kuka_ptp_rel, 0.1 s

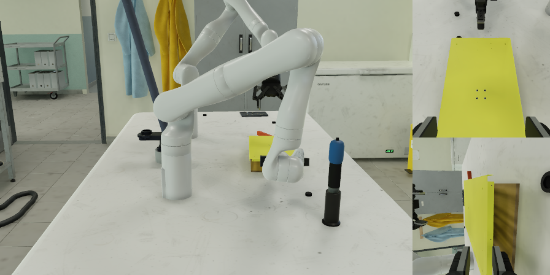R joints -32 65 0 121 -65 74 96, 381 -216 837, 9 97 -24, -2 -24 -97, 23. L joints -35 41 -65 116 -3 32 77, 405 78 953, -5 -64 -77, -100 8 0, 85. Camera 166 -1569 1303, -1 96 -28, 100 1 -1

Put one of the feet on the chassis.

R: PTP_REL {A1 -0.14, A2 -0.52, A3 0.07, A4 0.12, A5 0.28, A6 0.22, A7 -0.35}
